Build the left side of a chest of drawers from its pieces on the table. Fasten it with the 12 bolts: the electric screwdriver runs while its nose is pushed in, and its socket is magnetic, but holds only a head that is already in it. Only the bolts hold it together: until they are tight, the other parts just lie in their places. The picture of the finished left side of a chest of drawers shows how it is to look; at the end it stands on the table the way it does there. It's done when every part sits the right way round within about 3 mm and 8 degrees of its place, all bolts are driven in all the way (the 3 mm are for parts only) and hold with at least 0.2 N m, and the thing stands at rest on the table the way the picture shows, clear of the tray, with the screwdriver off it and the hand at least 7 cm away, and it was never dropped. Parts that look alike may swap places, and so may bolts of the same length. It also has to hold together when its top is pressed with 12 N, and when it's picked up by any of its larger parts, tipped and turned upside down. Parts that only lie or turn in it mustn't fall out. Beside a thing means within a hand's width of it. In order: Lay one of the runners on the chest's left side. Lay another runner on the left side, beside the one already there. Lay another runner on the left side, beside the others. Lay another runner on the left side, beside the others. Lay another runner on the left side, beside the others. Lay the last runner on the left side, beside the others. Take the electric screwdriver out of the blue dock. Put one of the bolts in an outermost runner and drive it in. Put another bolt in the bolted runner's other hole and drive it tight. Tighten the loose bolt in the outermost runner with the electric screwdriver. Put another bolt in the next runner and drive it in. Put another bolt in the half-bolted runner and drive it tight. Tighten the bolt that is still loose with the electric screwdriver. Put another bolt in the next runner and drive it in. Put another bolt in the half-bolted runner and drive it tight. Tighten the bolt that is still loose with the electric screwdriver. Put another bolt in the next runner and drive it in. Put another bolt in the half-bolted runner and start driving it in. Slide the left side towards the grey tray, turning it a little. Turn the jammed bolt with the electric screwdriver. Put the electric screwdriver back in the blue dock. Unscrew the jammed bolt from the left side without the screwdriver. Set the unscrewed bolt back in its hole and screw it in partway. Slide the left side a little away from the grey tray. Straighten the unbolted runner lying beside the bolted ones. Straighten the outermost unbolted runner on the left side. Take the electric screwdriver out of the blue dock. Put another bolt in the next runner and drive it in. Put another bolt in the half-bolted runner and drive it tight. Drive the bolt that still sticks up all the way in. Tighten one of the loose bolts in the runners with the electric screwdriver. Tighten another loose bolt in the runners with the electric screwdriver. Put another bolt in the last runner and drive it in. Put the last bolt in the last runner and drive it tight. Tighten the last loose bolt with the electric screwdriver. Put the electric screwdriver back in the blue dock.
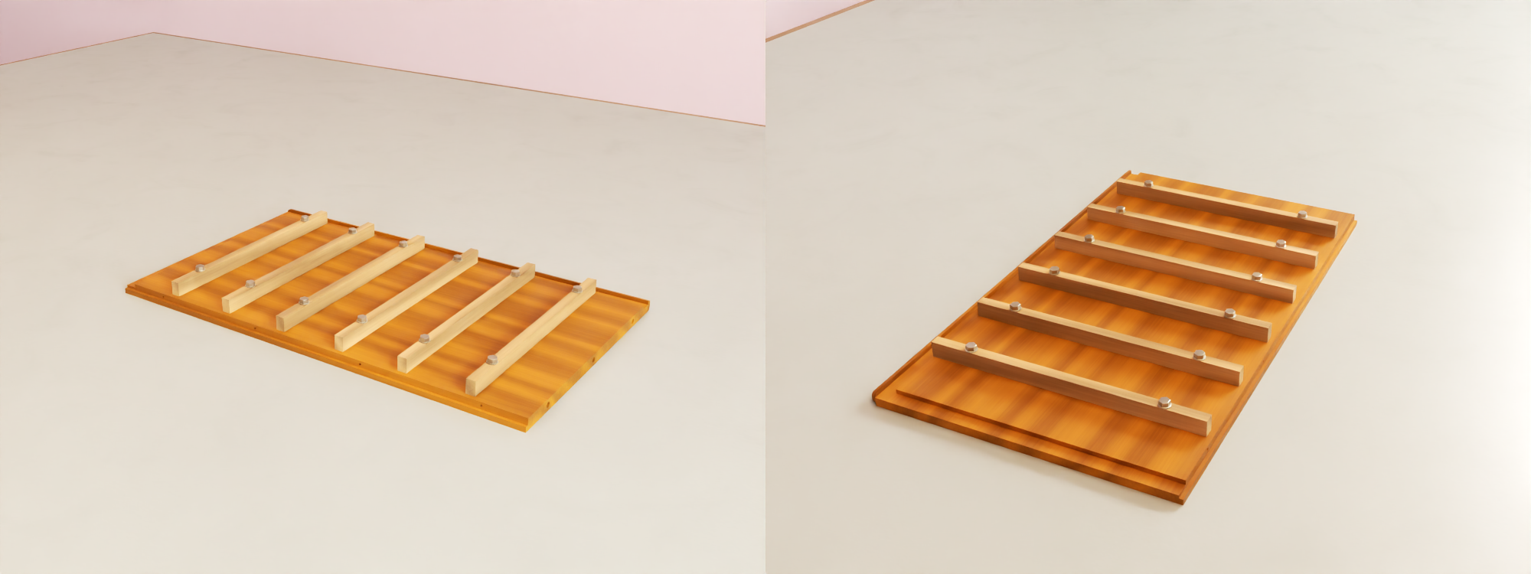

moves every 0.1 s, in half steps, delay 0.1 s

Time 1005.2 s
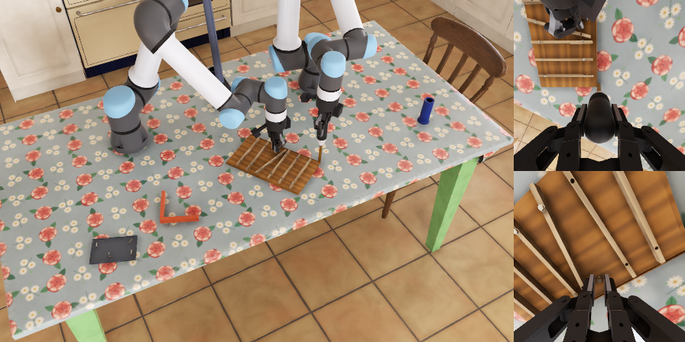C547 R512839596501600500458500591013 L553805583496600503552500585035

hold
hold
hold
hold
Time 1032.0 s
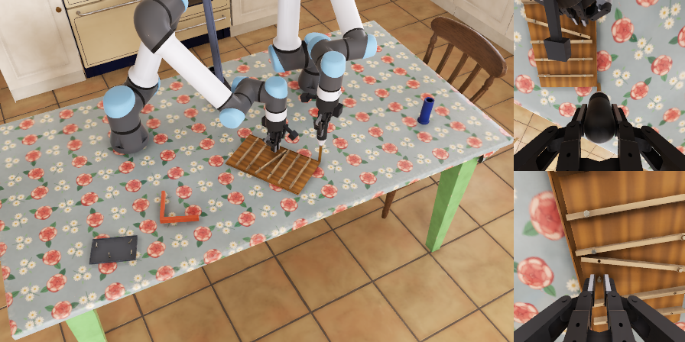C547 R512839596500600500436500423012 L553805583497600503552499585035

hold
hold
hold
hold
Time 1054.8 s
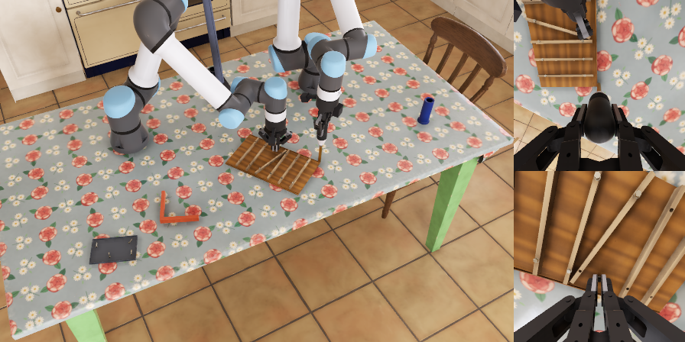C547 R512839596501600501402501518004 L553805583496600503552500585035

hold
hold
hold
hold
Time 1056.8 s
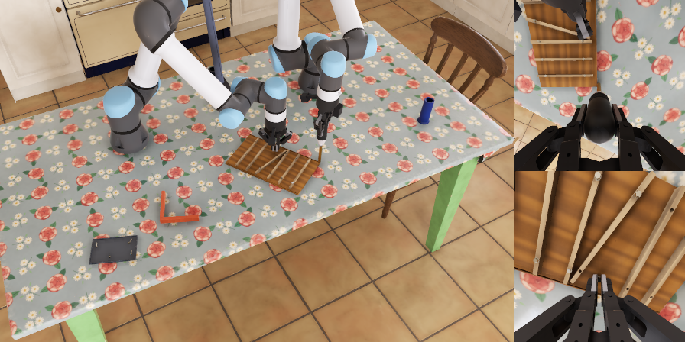C547 R512839596501600501402501518004 L553805583496600503552500585035

hold
hold
hold
hold
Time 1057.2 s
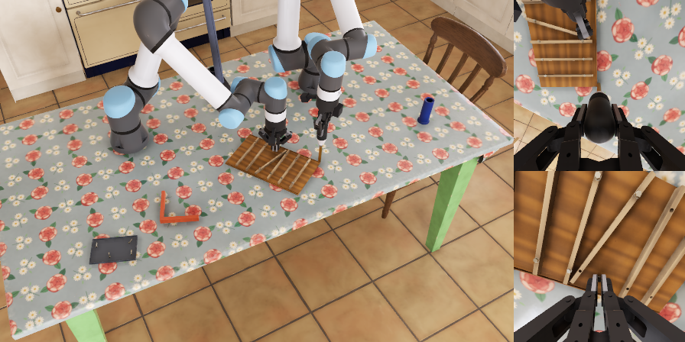C547 R512839596501600501402501518004 L553805583496600503552500585035

hold
hold
hold
hold
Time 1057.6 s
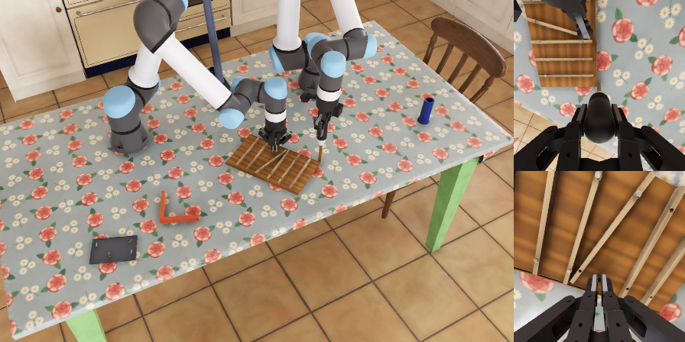C547 R512839596501600501402501518004 L553805583496600503552500585035

hold
hold
hold
hold
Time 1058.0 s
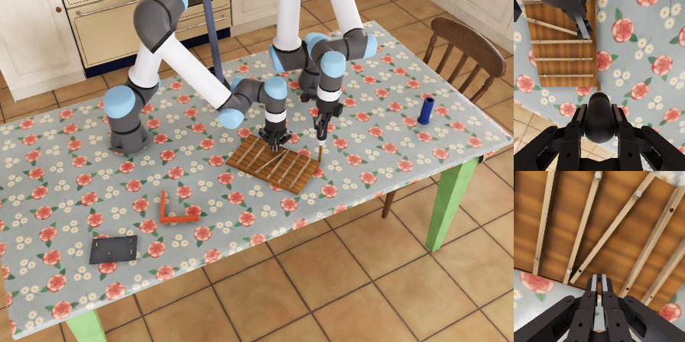C547 R512839596501600501402501518004 L553805583496600503552500585035

hold
hold
hold
hold
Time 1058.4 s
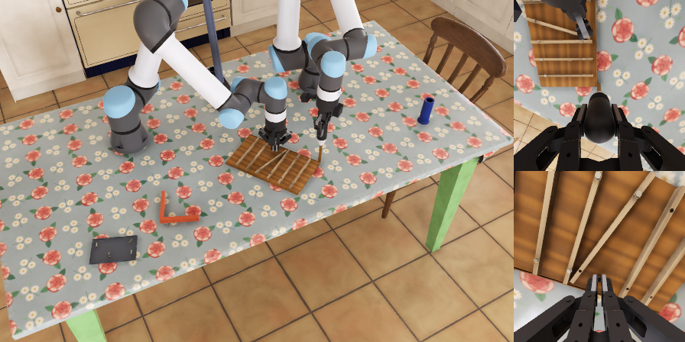C547 R512839596501600501402501518004 L553805583496600503552500585035

hold
hold
R500500500497496501500
R500500500497476501500
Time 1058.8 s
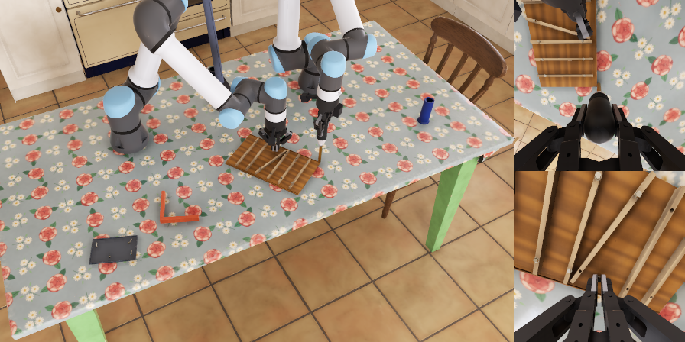C547 R512839596501600501402501518004 L553805583496600503552500585035

R500500500500452500500
R500500500500434500500
R500500500500424500500
R500500500500420500500
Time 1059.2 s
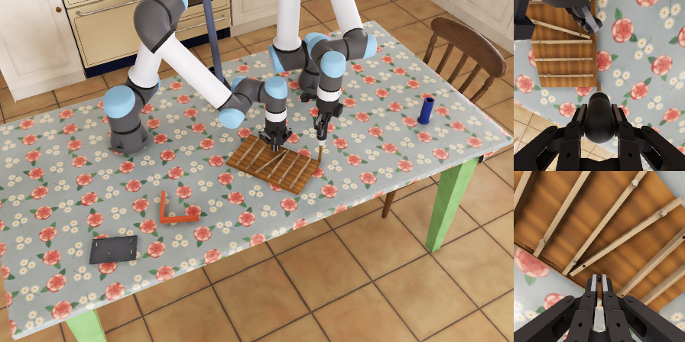C547 R512839596500600500402500479005 L553805583497600503552499585035

R500500500500420500500
R500500500500430500500
R500500500500442500500
R500500500500468500500
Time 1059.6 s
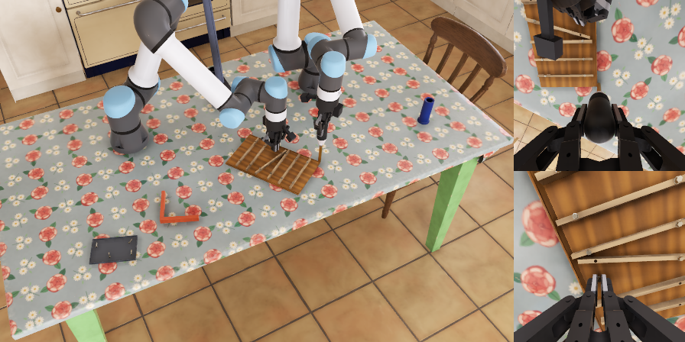C547 R512839596500600500429500430004 L553805583497600503552499585035

R500500500500490500500
hold
hold
hold
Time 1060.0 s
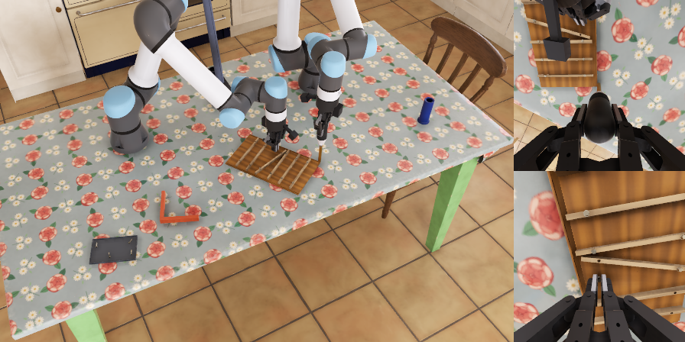C547 R512839596500600500436500424004 L553805583497600503552499585035

hold
R500500500500500500514
R500500500500500500506
hold
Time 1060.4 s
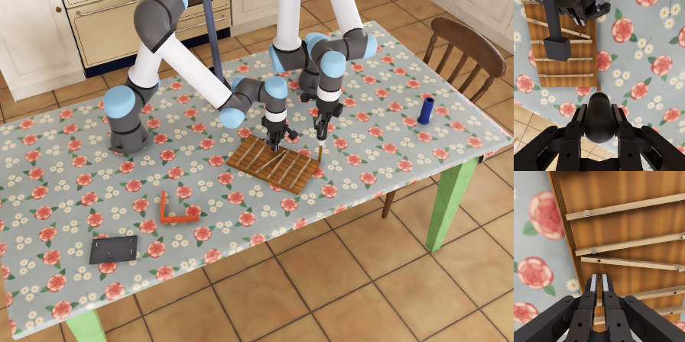C547 R512839596500600500436500423019 L553805583497600503552499585035

hold
hold
hold
R500500500500504500500
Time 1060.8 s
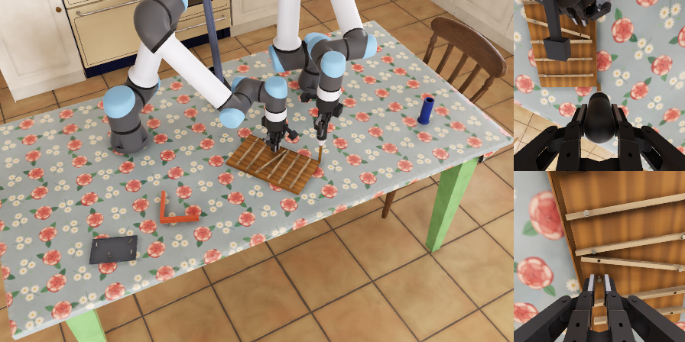C547 R512839596500600500436500424012 L553805583497600503552499585035

R500500500500530500500
R500500500500560500500
R500500500500582500500
R500500500500596500500
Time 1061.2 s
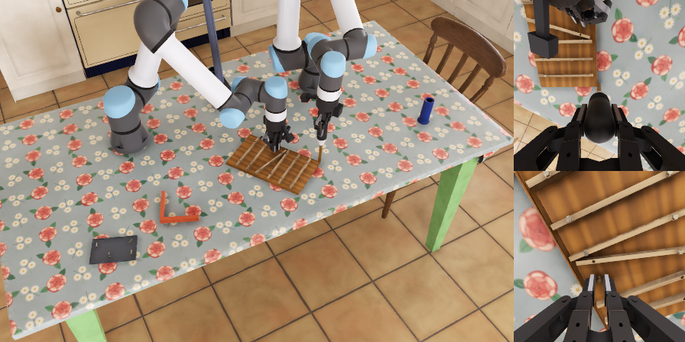C547 R512839596500600500415500447012 L553805583497600503552499585035

R500500500500602500500
R500500500500602500500
R500500500500602500500
R500500500500604500500
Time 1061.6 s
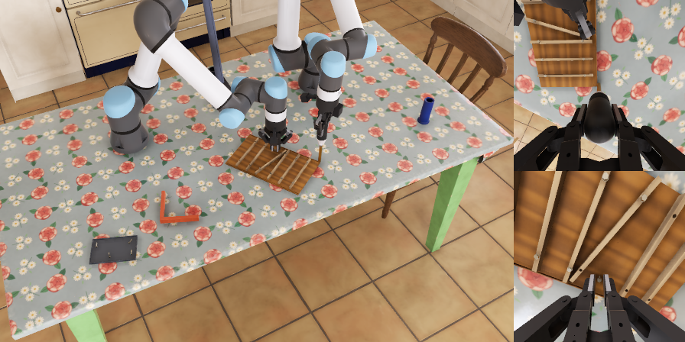C547 R512839596500600501402500521012 L553805583496600503552499585035

R500500500500602500500
R500500500500602500500
R500500500500602500500
R500500500500602500500
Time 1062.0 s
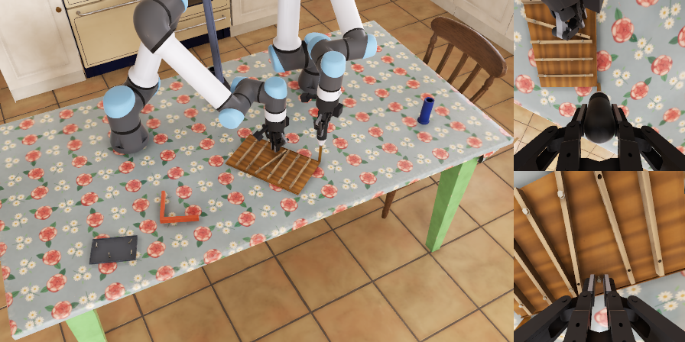C547 R512839596501600500445500584012 L553805583496600503552499585035

R500500500500602500500
R500500500500602500500
R500500500500602500500
R500500500500602500500
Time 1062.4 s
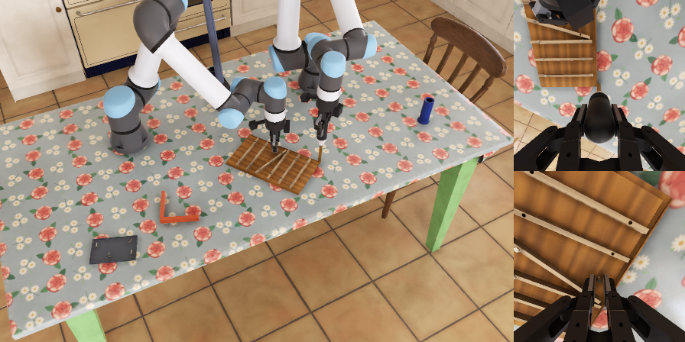C547 R512839596501600500520500598012 L553805583496600503552499585035

R500500500500602500500
R501500498500602500500
R501500498500602500500
R500500500500602500500
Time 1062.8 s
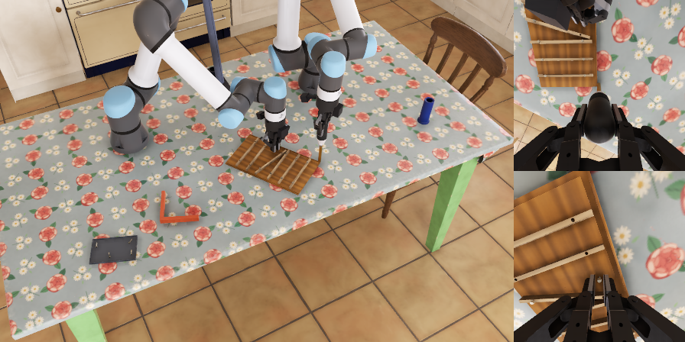C547 R512840596501600499583499555012 L553805583496600503552499585035

R500500500500602500500
R500500500500602500500
R500500500500602500500
R500500500500602500500
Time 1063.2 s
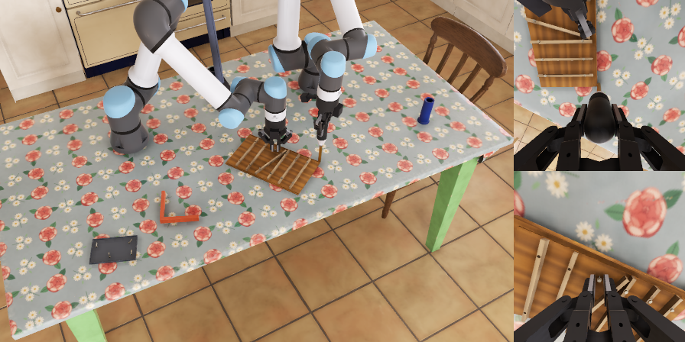C547 R512840596501600499598499481012 L553805583496600503552499585035

R500500500500602500500
R500500500500600500500
R500500500500590500500
R500500500500572500500
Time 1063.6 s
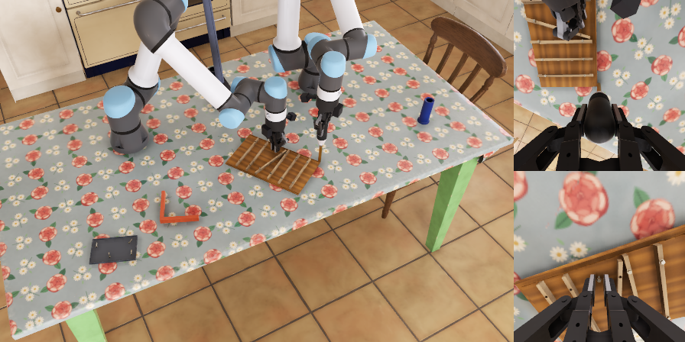C547 R512840596500600499557499418012 L553805583496600503552499585035

R499500502500542500500
hold
hold
R500498500500500500488
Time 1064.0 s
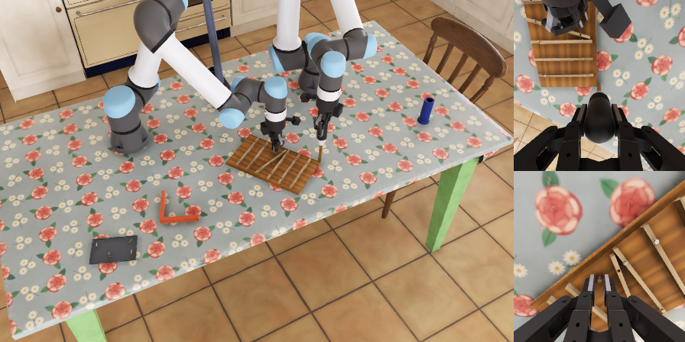C547 R512840596500600500534500406012 L553805583496600503552499585035

hold
R500500500
hold
hold
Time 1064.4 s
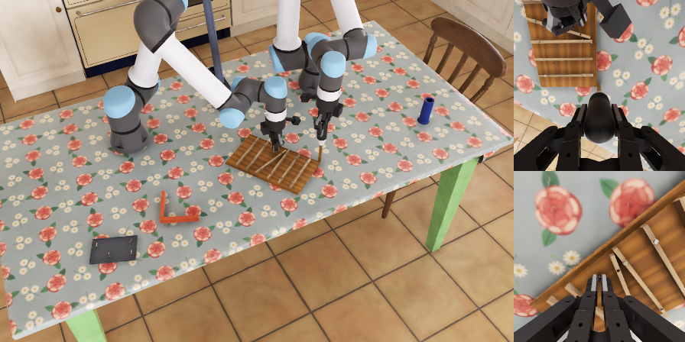C547 R512839596500600499534500406004 L553805583496600503552500585035

hold
R500500500500494500500
R500500500500470500500
R500500500500440500500
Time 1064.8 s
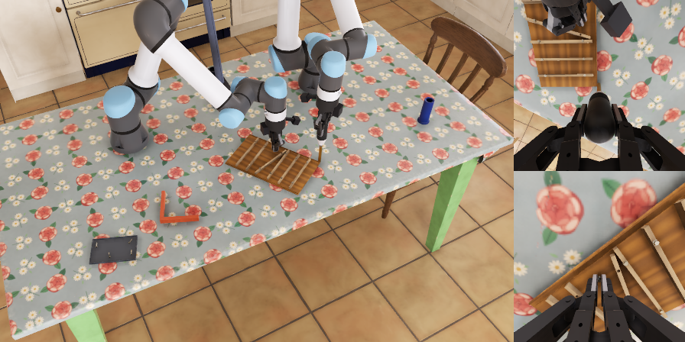C547 R512839596500600500538500408004 L553805583496600503552500585035

R500500500500416500500
R500500500500404500500
R500500500500400500500
R500500500500398500500
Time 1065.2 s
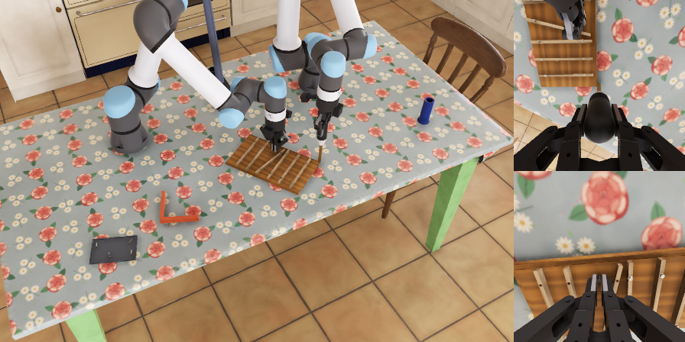C547 R512839596500600499586499449005 L553805583496600503552499585035

R500500500500396500500
R500500500500398500500
R500500500500398500500
R500500500500398500500
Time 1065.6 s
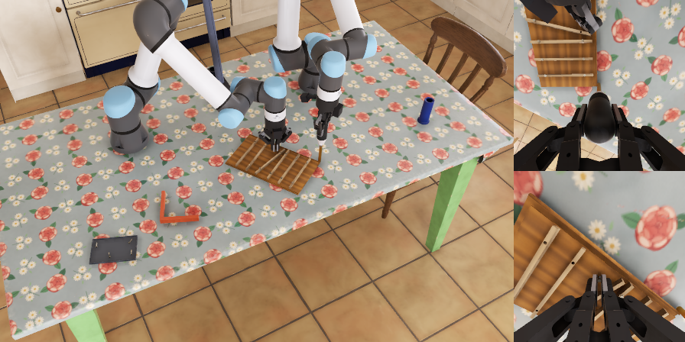C547 R512839596501600499597499524005 L553805583497600503552499585035

R500500500500396500500
R500500500500396500500
R500500500500398500500
R500500500500400500500
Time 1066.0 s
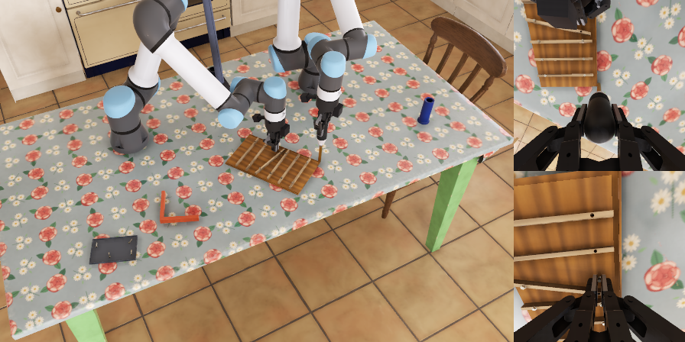C547 R512839596502600500551499586004 L553805583497600503552499585035

R500500500500398500500
R500500500500396500500
R500500500500398500500
R500500500500398500500
